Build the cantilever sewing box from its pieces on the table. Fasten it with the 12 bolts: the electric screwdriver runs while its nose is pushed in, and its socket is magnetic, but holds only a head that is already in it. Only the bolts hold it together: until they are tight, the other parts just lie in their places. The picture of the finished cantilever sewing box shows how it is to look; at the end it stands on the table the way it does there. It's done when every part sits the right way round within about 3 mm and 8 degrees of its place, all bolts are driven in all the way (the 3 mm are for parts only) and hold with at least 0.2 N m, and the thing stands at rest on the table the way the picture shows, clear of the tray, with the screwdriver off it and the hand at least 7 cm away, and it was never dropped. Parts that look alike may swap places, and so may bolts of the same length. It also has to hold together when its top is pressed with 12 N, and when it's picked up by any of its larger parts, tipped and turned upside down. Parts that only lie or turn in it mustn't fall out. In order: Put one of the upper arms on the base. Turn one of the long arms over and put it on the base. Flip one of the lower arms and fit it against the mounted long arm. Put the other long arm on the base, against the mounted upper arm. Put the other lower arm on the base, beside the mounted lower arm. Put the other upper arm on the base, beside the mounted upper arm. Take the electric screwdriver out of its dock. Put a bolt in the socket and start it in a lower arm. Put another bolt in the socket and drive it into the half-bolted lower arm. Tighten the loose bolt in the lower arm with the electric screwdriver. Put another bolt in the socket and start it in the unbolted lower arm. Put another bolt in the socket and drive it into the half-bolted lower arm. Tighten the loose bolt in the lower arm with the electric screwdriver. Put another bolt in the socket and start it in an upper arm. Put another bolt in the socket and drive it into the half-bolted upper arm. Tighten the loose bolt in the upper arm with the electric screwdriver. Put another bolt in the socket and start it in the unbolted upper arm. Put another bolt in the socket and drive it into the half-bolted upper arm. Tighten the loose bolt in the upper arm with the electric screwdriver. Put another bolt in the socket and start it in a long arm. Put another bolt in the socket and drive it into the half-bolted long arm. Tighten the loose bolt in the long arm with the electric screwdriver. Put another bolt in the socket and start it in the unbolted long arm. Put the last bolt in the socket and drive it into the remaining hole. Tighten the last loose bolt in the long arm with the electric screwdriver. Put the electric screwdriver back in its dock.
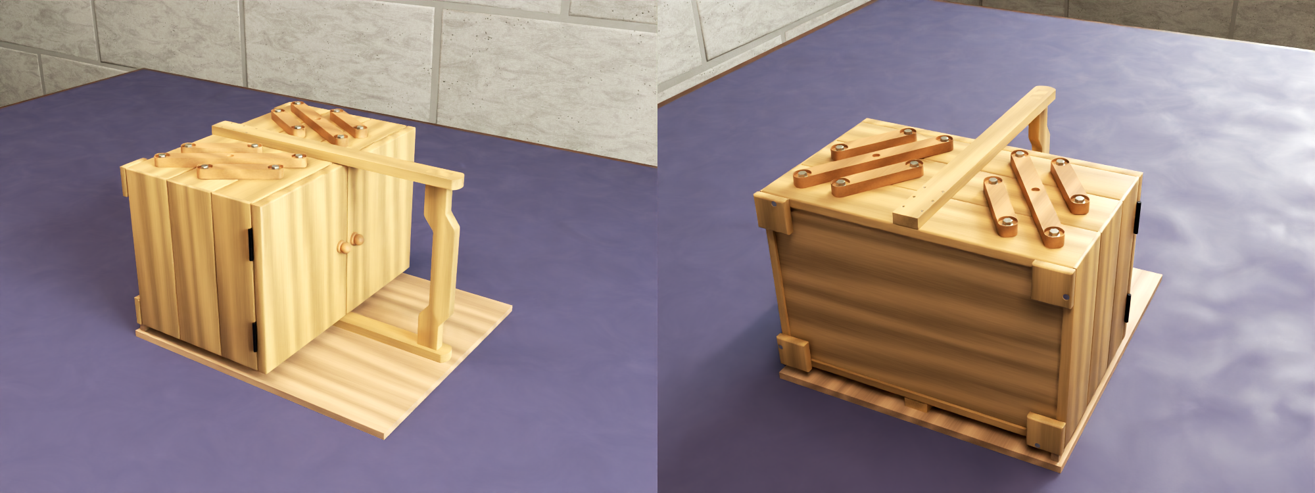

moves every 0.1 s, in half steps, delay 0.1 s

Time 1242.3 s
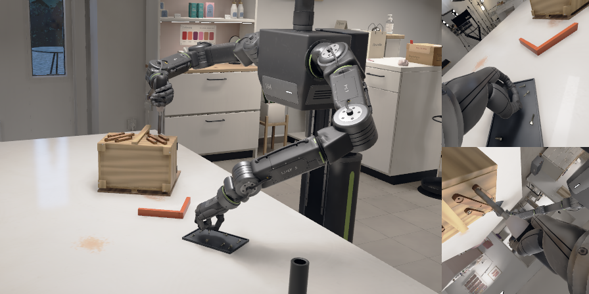C515 R448588697459519411590524464000t514540602i518546604m504529598r489539603l477539591e482562807 L496655601503598522599500487000t515465590i516457591m505462553r491464547l482464543e584578589

hold
L503498500
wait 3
Lt500496498i500504498
L501494499t501495497i501505497
L500492497i501505497
L500488492t501498498i501502498m500501503r500500501l501501502
L500490489t500502500i499498500m500500505r501502505l501503504
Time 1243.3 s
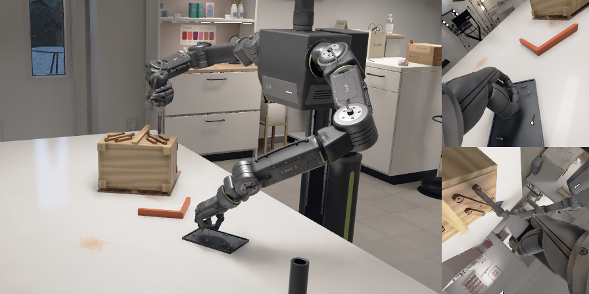C515 R448588697459519411590524464000t514540602i518546604m504529598r489539603l477539591e482562807 L496654601503598522599500487000t515465590i517457591m505462553r491464547l482464543e584578589

L500492486t500506501i499492501m500502507r501502507l500501505
L500494489t500506501m500501506l500501503
Li499495500m500500505r500501504
L502496496l500501503
